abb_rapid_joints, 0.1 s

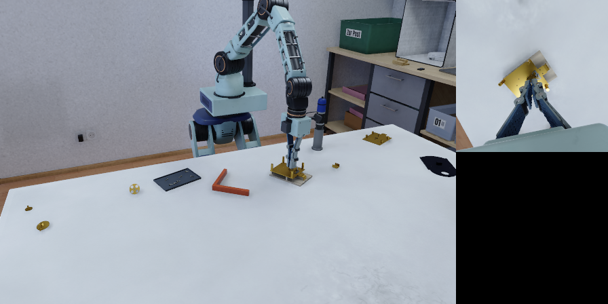R joints -19 43 -18 95 16 45 75, 556 49 61, -1 -2 -100, 99 16 -1, 3. Torso joints 313. Base. Camera 1583 -561 663, -85 30 -43, 34 94 -1
MoveAbsJ [-19.2,43.4,-18.5,94.8,16.3,45.0,74.5], vmax, fine, tool0;
g_MoveTo 2.7;
Set_torso [313.2];
Set_base [0.0,0.0,0.0];

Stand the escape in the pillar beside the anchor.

MoveAbsJ [-19.1,43.8,-18.3,94.9,16.4,44.6,74.4], vmax, fine, tool0;
g_MoveTo 0.0;
Set_base [0.0,0.2,0.0];
